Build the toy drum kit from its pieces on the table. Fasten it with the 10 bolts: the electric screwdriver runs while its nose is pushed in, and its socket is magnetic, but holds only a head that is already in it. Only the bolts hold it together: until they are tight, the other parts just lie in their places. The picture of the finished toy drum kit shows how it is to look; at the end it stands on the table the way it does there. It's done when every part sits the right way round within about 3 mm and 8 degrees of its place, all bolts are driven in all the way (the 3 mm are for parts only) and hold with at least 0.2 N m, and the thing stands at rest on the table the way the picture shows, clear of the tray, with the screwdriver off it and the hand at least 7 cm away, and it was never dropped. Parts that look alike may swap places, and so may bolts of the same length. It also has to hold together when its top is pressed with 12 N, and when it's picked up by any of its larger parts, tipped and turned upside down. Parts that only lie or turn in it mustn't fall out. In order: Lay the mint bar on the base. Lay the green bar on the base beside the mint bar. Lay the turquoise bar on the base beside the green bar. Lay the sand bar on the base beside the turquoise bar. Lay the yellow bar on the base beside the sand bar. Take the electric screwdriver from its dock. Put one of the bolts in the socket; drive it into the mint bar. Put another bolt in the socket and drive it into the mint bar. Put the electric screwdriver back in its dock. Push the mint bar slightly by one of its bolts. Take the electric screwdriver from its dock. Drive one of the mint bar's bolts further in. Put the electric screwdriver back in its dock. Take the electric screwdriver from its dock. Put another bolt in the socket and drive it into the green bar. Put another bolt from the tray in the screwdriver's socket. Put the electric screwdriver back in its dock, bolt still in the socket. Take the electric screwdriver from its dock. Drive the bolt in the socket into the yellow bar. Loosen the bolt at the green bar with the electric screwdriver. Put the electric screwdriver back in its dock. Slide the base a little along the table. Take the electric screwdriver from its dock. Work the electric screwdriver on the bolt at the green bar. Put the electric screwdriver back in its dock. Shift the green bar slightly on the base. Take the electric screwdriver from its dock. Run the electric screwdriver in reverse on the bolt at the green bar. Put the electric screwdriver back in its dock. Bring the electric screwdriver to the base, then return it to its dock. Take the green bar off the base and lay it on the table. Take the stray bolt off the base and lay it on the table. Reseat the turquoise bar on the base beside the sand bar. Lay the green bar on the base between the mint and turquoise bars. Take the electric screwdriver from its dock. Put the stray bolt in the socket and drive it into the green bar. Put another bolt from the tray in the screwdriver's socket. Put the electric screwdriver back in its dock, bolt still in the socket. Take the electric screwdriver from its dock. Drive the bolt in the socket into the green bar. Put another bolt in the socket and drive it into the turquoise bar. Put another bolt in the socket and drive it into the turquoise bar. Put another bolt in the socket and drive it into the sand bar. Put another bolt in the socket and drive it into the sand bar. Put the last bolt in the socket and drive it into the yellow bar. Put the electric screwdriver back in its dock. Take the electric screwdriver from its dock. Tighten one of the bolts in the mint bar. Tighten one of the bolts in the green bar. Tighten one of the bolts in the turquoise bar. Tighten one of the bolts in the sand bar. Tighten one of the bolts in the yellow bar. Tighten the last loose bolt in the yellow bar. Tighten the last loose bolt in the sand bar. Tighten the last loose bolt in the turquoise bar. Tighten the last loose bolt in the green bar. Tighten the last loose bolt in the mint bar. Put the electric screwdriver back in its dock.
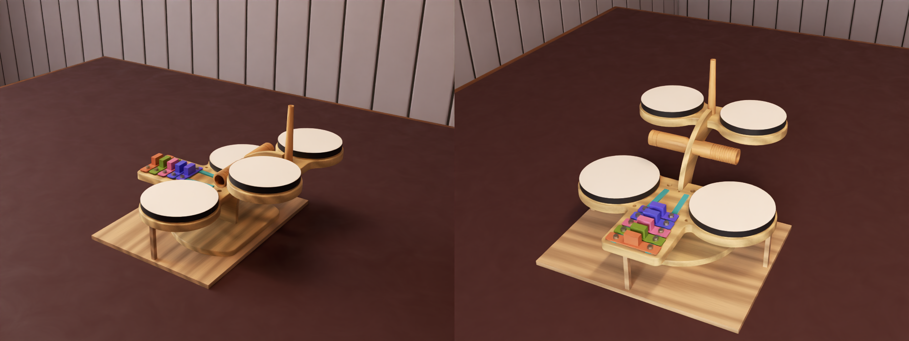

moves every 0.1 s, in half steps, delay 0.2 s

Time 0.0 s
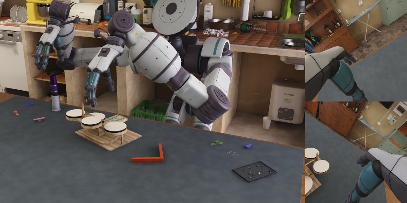C521 R381609657500600500460500408119t521487652i530630654m506630655e375632762 L454606540500600500540500592119t521514652i530370654m506370654e553624561

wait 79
R500498500 L500498500
R500490500 L500490500
R501478502 L501476502e498478504
R501462502 L501460502
R501450502498500501500 L503446503498500501500e499452511
R501444502e502452496 L501444502e499448514
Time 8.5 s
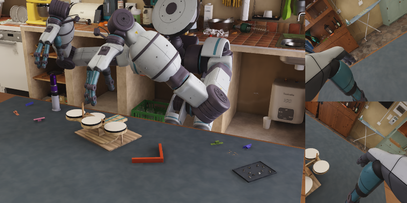C521 R381605657500600500460500408119t521487652i530630654m506630655e374627763 L454601540500600500540500592119t521514652i530370654m506370654e552620562

R498434501 L500430500e499434517
R500432500e504436499 L500434500e496436520
R500432500e506430500 L500432500e496436520
R500432500e507434502 L500432500e496438522
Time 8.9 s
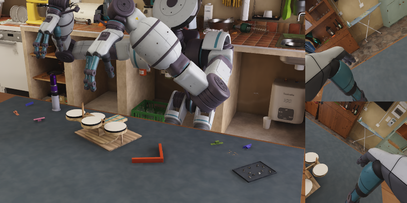C521 R381593657500600499460499408119t521487652i530630654m506630655e374615763 L454589540500600500540500592119t521514652i530370654m506370654e551608563

R500438500e507438502 L500438500e496442522
R500448500e508448501 L500448500e497452524
R499460498e508460501 L499462498e498464523
R497474497e507472499 L499478498e500476521
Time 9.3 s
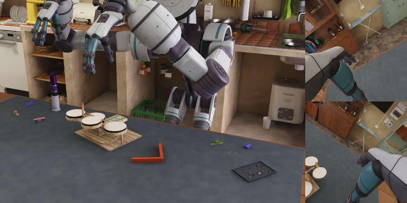C521 R381579657500600499460499408119t521487652i530630654m506630655e374601763 L454575540500600500540500592119t521514652i530370654m506370654e550596565

R500490497502500499500e507488496 L497496497e500490518
Le500498516
R499502498 L499504498502500499500
hold
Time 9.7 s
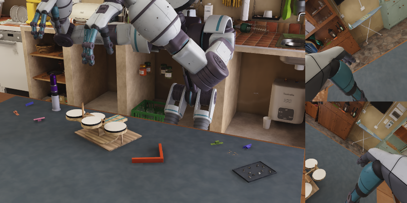C521 R381575657500600500460500408119t521487652i530630654m506630655e374598763 L454571540500600500540500592119t521514652i530370654m506370654e550594567

hold
hold
hold
hold
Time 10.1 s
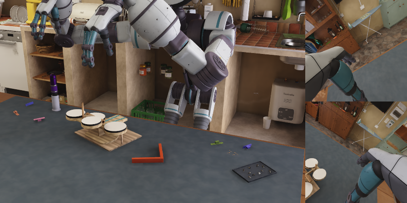C521 R381575657500600500460500408119t521487652i530630654m506630655e374598763 L454572540500600501540499592119t521514652i530370654m506370654e549594568

hold
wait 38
E504493
E517473
E534446
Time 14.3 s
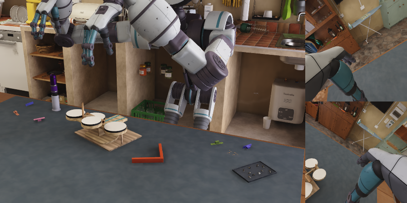C521 R381575657500600500460500408119t521487652i530630654m506630655e374598763 L454571540500600500540500592119t521514652i530370654m506370654e549593568

E545429
E543433
E529455
hold
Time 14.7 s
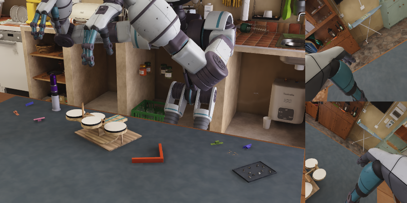C521 R381575657500600500460500408119t521487652i530630654m506630655e374598763 L454571540500600500540500592119t521514652i530370654m506370654e549593568

hold
hold
hold
hold
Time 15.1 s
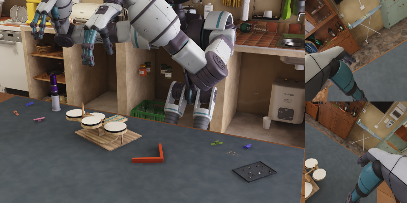C521 R381575657500600500460500408119t521487652i530630654m506630655e374598763 L454571540500600500540500592119t521514652i530370654m506370654e549593568

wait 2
B498499500
B491496500
L501500502 B480491501
B467485502
B457480502
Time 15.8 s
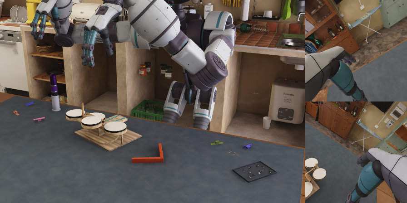C521 R381575660500600501460501408119t521487652i530630654m506630655e374598767 L454573544500600501540499592119t521514652i530370654m506370654e550593572

B448476503
B443474503
B440473503
B441473503
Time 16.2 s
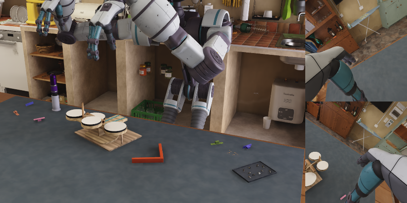C521 R381575682500600500461500408119t521487652i530630654m506630655e374598788 L455572566500600500539499592119t521514652i530370654m506370654e550593594

B444474503
B450477503
B458481502
B468485502
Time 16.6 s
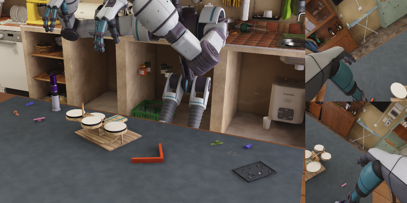C521 R381575707500600500462500408119t521487652i530630654m506630655e373598812 L456571592500600500538500592119t521514652i530370654m506370654e551594620

B479490501
hold
hold
hold
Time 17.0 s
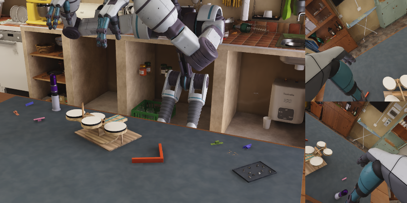C521 R381575718500600500462500408119t521487652i530630654m506630655e372598823 L456571602500600500538500592119t521514652i530370654m506370654e551594631

hold
hold
hold
hold
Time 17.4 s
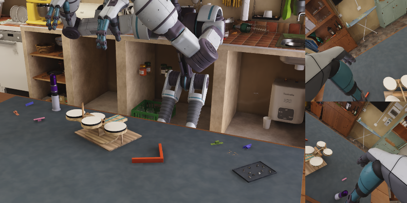C521 R381575715500600500462500408119t521487652i530630654m506630655e372598822 L456572600500600501538499592119t521514652i530370654m506370654e551594630

hold
hold
hold
hold
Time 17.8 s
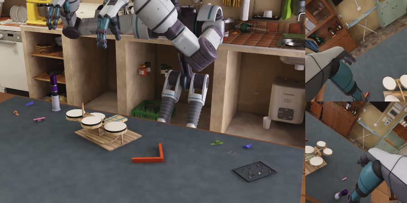C521 R381575716500600500462500408119t521487652i530630654m506630655e372598822 L456572601500600500538500592119t521514652i530370654m506370654e551594631

hold
hold
hold
hold
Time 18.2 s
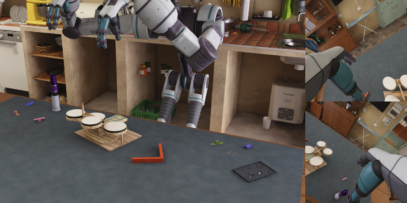C521 R381575716500600500462500408119t521487652i530630654m506630655e372598822 L456571601500600500538500592119t521514652i530370654m506370654e551594631

hold
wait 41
Ri499500500m500495500
Ri496500500m500471496
Ri494500499m501438475
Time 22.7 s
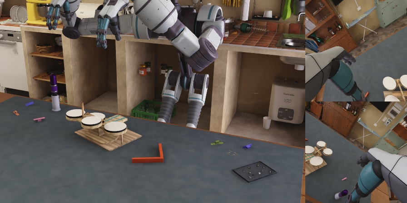C521 R381575716500600500462500408119t521487652i530630654m506630655e372598822 L456572601500600500538500592119t521514652i530370654m506370654e551594631

Ri493500499m502438452
Rm502462449
Rm502486470
Rm501496490
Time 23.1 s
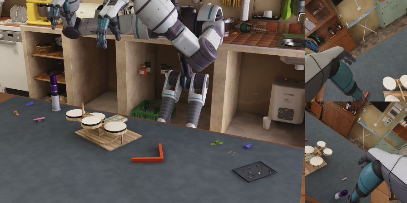C521 R381575716500600500462500408089t521486652i523629653m507562617e372598822 L456572601500600500538500592119t521514652i530370654m506370654e551594631

Rm500498493
hold
hold
hold
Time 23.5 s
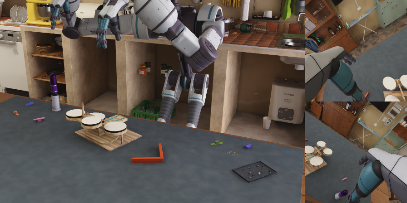C521 R381575716500600500462500408086t521486652i521630653m508555595e372598822 L456572601500600500538500592119t521514652i530370654m506370654e551594631

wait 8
Re501494506
Re502488512
Re504486516
Re503486514
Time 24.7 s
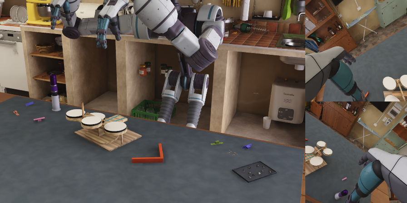C521 R381575716500600500462500408085t521486652i521630653m508554593e372596823 L456572601500600500538500592119t521514652i530370654m506370654e551594631

Re503486514
hold
Re504486512
hold
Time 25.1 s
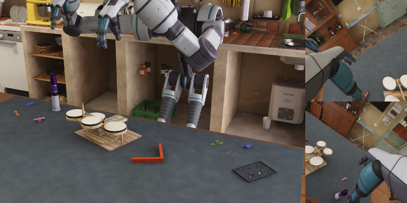C521 R381575716500600500462500408085t521486652i521629653m508554593e373594826 L456571601500600500538500592119t521514652i530370654m506370654e551594631

Re504488512
hold
Re503488510
hold
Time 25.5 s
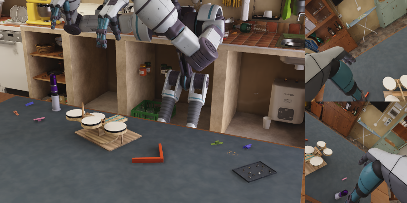C521 R381575716500600500462500408085t521486652i521629653m508554593e374591828 L456572601500600500538500592119t521514652i530370654m506370654e551593631

Re503490510
hold
Re503490510
hold
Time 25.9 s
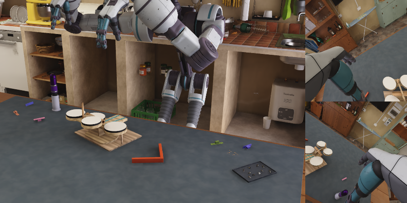C521 R381575716500600500462500408085t521486652i521629653m508554593e374590830 L456571601500600500538500592119t521514652i530370654m506370654e551593631

hold
Re502492508
hold
hold
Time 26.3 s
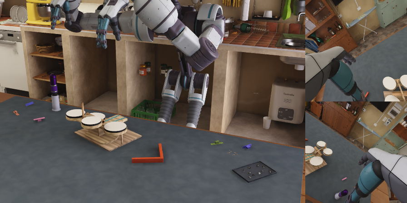C521 R381575716500600500462500408085t521486652i521629653m508554593e374588831 L456572601500600500538500592119t521514652i530370654m506370654e552593631

Re501492506
hold
hold
Re502492508
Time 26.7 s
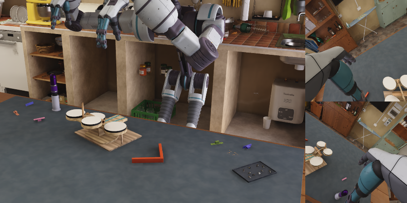C521 R381575716500600500462500408085t521486652i521629653m508554593e375587832 L456572601500600500538500592119t521514652i530370654m506370654e551593631

Le496504497
Re502490508
Le497506499
Re504484512
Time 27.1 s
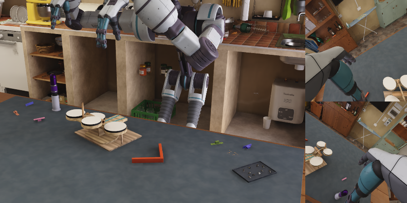C521 R381576716500600500462500408085t521486652i521629653m508554593e375586833 L456572601500600500538499592119t521514652i530370654m506370654e551594631

Le497512499
Re503486510
Le496512497
Re504490507
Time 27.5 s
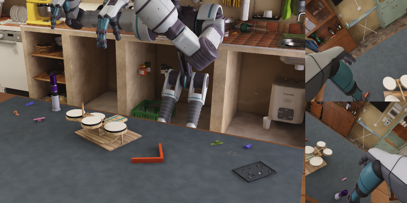C521 R381575716500600500462500408085t521486652i521629653m508554593e375585834 L456571601500600500538500592119t521514652i530370654m506370654e551594631

Le496512497
Re503492505
Le496512497
Re503490505
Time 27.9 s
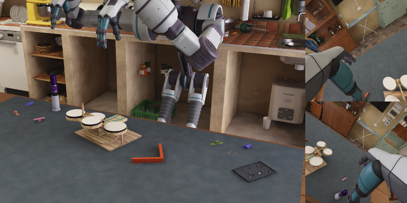C521 R381575716500600500462500408085t521486652i521629653m508554593e376585834 L456571601500600500538500592119t521514652i530370654m506370654e551594631

Rt500501500i500495501
R494502497500498500500t500504501i500489502
R486522499500494500500t500507501i500487501
R468532492500488500500t500509501i500488501
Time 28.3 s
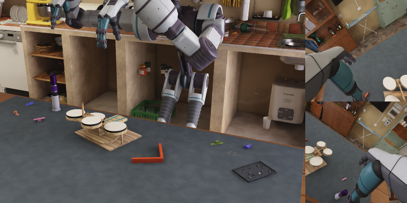C521 R381575716500600500462500407083t522487652i522626653m508554593e376584835 L456570601500600500538500592119t521514652i530370654m506370654e552592631

R452550487500482500500t500510500i500489500
R439566483500476500500t500510500i500490500
R428576484500474500500t500510500i500489495
R425576483498472501500t500511500i501490489
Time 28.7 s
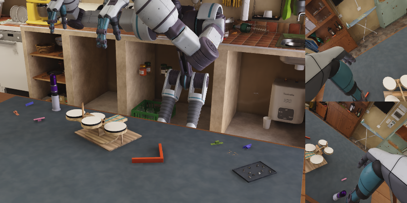C521 R371585714500600501474501403060t522500653i522608654m508554593e377587837 L456571601500600500538500592119t521514652i530370654m506370654e552593631

R428570484497472499500t500510498i502491484
R429568486497472499500t501510492i503492486
R426570485498472501500t502511484i502491492
R423574482499472503500t502510483i502491498
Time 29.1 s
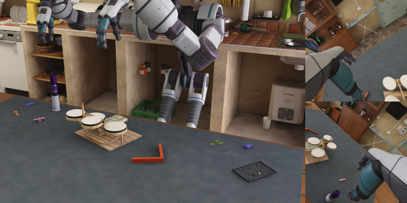C521 R358598711501600500492500400042t522512652i523595640m508554593e378589838 L456572601500600500538500592119t521514652i530370654m506370654e552593631

R423576480500472500500t501509488i501495499
R426578481500472500500t500508495i501495500
R426576481498472501500t500509499i500495500
R429576481499472503500
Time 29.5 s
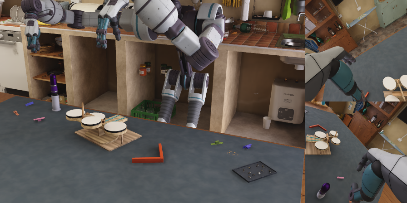C521 R340616706501600501515500401022t524527634i526585635m508554593e375585832 L456572601500600500538500592119t521514652i530370654m506370654e552593631

R433580481499472503500t500503500
R440584482499474503500t500501500
R445586482500476500500t500502500
R451590485500478500500t500499499i500499499e482484432
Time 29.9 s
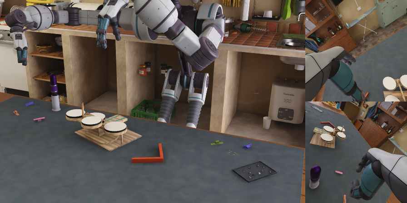C521 R326633703501600500535500406014t524533634i526581635m508554593e371578821 L456572601500600500538500592119t521514652i530370654m506370654e552593631

R459596488499480503500t500502499i500497499m500500499
R464596492499480503500t500504498i501494498m501499496
R464586488499482503500t501506498i501494498e489504424
R463590486501482502500t500500501i500503501m500500502 Le503498501
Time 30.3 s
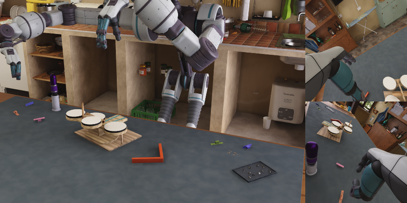C521 R317652700501600500549500413010t524535633i526578634m508554591e367576806 L456572601500600500538500592119t521514652i530370654m506370654e551593631

R461596487501480502500i499505502e492528404
R465590485498482501500
R469596496503484501500
R471560493499488503500
